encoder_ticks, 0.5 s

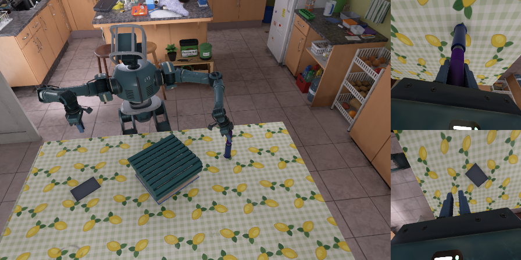R joints 134 67 -107 103 -68 109 -43, 390 -352 350, 0 0 -100, 99 -17 0, 14. L joints 98 57 -102 79 -107 83 -93, 557 455 166, 18 33 -93, -89 46 -1, 31. Torso joints 347. Base. Camera 1519 -70 1283, -69 22 -70, 32 95 -2
3569,2811,833,3220,1273,3289,1557,14,3160,2696,883,2951,830,2992,986,31,347,0,0,2048

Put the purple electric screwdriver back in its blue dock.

3569,2811,833,3219,1273,3290,1557,14,3159,2695,882,2948,832,2995,984,53,346,0,0,2048
